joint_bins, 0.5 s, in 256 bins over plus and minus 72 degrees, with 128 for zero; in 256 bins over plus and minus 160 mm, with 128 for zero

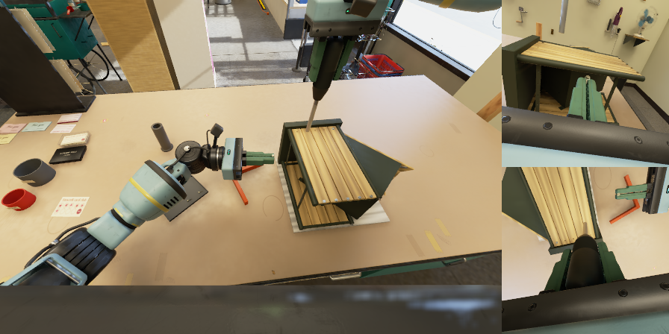R joints 134 24 -89 73 104 -103 45, 567 -149 377, 1 0 -100, -11 99 0, 36. L joints 61 19 -46 83 -58 52 -80, 513 -50 175, -2 -100 0, -100 2 0, 2. Torso joints 426. Base. Head 0 52. Camera 179 0 568, 62 0 -79, 0 -100 0

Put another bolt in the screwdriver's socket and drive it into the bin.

129 117 130 139 133 131 151 60 128 128 128 128 128 128 128 0 128 128 128 128 128 128
